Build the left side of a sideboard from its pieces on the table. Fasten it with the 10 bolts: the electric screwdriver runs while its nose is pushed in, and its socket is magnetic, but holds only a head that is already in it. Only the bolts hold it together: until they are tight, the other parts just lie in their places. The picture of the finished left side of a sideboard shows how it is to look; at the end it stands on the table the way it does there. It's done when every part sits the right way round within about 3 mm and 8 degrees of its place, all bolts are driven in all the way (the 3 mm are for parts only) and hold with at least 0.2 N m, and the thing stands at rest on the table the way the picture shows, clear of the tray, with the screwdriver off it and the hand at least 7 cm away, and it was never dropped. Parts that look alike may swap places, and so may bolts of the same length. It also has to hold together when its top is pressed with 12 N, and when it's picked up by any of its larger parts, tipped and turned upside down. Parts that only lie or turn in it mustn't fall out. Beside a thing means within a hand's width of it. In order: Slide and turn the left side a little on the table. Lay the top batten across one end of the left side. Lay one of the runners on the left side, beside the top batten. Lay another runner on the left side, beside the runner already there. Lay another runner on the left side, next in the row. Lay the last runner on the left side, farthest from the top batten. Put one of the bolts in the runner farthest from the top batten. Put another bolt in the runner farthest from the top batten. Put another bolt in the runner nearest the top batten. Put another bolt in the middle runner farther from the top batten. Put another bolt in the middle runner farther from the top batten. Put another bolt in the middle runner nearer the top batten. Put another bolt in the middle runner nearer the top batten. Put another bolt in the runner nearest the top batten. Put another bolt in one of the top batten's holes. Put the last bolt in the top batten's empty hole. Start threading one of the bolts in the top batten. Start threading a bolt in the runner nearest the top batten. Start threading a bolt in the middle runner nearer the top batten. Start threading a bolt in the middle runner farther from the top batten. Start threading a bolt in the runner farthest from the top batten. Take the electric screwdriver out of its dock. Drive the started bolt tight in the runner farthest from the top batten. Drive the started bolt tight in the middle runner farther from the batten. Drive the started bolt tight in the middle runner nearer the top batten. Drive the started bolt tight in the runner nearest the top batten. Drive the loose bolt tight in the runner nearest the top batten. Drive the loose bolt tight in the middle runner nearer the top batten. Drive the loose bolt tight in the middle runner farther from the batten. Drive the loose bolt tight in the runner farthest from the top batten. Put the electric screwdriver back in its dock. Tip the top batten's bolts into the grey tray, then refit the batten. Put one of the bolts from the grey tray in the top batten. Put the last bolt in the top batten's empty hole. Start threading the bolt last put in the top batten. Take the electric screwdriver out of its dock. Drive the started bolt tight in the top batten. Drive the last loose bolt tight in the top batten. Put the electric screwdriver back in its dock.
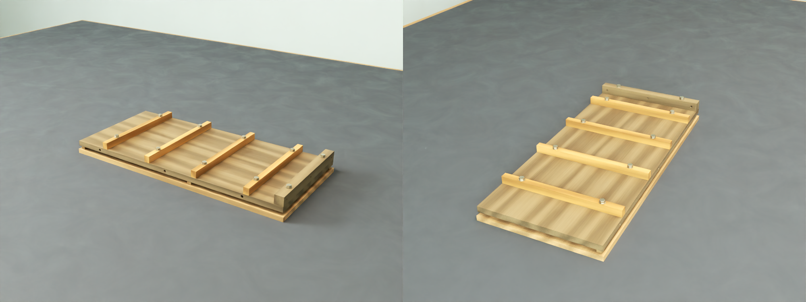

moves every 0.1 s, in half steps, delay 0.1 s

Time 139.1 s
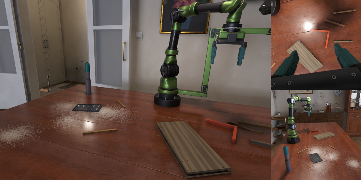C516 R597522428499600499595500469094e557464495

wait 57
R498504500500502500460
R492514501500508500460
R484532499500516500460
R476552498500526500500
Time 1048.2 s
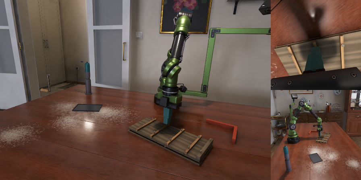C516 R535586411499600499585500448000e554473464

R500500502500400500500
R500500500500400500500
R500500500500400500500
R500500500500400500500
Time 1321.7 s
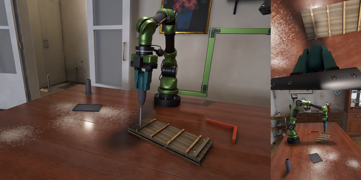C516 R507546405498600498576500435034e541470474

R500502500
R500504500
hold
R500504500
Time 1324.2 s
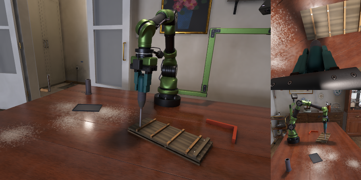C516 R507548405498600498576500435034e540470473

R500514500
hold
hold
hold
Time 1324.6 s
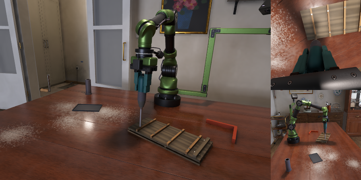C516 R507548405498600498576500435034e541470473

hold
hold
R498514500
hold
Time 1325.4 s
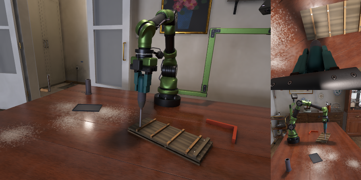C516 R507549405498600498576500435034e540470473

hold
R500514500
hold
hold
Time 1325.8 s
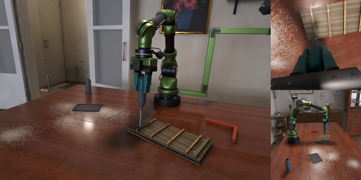C516 R507549405498600498576500435034e540470473

hold
hold
hold
R498514500
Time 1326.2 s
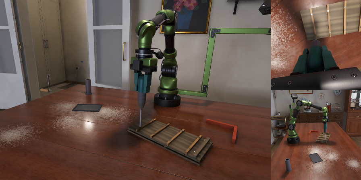C516 R507549405498600498576500435034e540470473

hold
R500514500
R500514500
hold
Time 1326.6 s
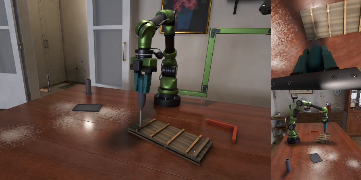C516 R507549405499600498576500435034e540470473

hold
R500514500
hold
R500516500
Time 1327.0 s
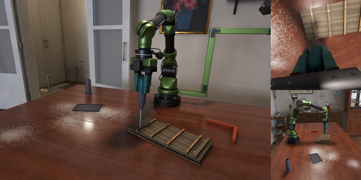C516 R507549405498600498576500435034e540470473

hold
R500514500
hold
hold
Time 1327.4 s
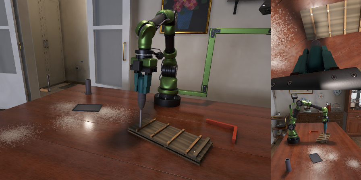C516 R507549405498600498576500435034e540470473

hold
R498514500
hold
hold
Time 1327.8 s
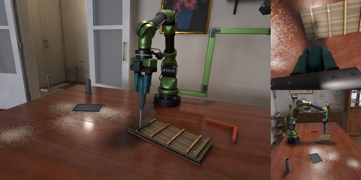C516 R506550405499600498576500435034e540470473

hold
R500512500
hold
hold
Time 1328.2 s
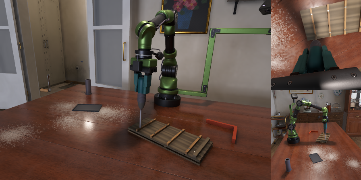C516 R507550405499600498576500435034e540470473

hold
R500512500
hold
hold
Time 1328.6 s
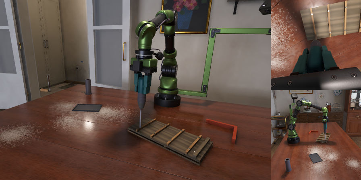C516 R507550405498600498576500435034e540470473

hold
hold
hold
hold
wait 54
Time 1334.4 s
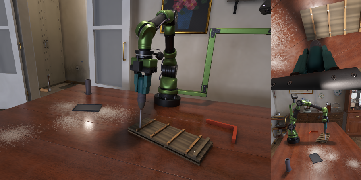C516 R507550405498600498576500435034e540470473

hold
hold
hold
hold
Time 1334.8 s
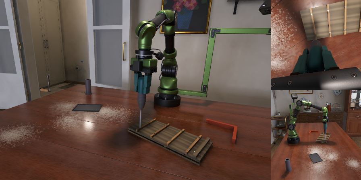C516 R507550405498600498576500435034e540470473

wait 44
R498504502
R497496504496500499500
R491494509493500493500
R484498514490500488500
R479500519486500486500
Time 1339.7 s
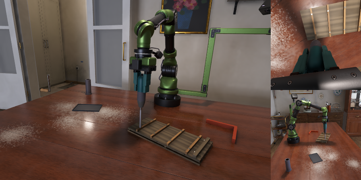C516 R505549406502600495576495435034e539469475

R476502522484500483500
R474504522485500481500
R476506522485500481500
R478506521486500484500
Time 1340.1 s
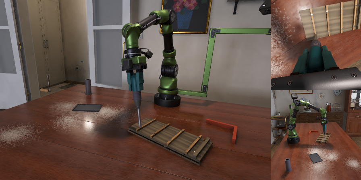C516 R500550411516597482574477437034e536469479

R483506516490500486500
R488504510493498491500
R493502505497498495500
R498496502
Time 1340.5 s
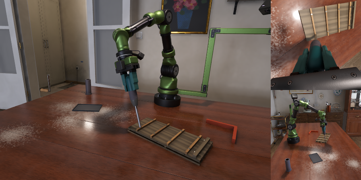C516 R496551414524594475572465440034e533469480

R500488502500500498500
R498484502500502498500
R495484505
R489480518504508501500
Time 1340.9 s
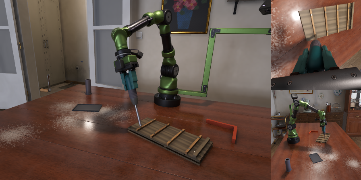C516 R496549414525593475571465440034e534469480

R478472535508514501500
R465468553510522500500
R454468572514528500500
R448468583516532503500
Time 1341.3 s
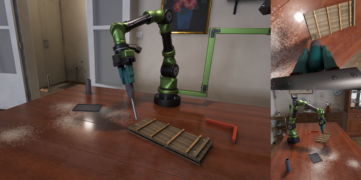C516 R490543424522595478563469428034e535467485

R445468588516534503500
R443466588516536503500
R441466588516536503500
R441470588515536505500
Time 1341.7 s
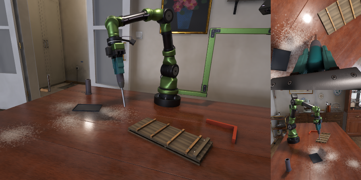C516 R478536443515598485542480411034e536466489

R441472588513538506500
R441472588513538506500
R441470590513536506500
R441474590511536506500
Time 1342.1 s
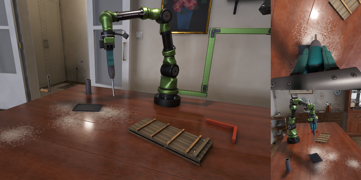C516 R465530463508599492515491402034e534467491

R441478588511536508500
R441482588511536508500
R443486590511538510500
R442488594511538510500
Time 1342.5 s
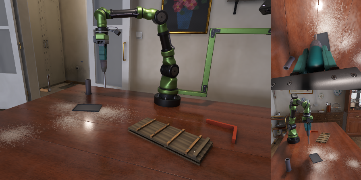C516 R453526480502600498491499400034e529468491

R442490594509536509500
R440490594508536511500
R440490594508536513500
R440492594508536513500
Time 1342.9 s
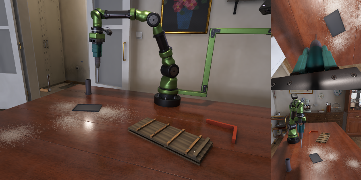C516 R439523504494600507459504409034e518472492

R442494594506536513500
R446494584504534513500e446532509
R450492573504528513500e447536504
R463492551505520509500
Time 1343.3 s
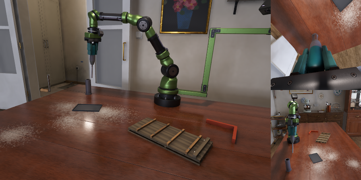C516 R426522523487598513436502423034e506480494

R476494533503514507500e472524499
R487500518
R495506505e493508491
R497516504
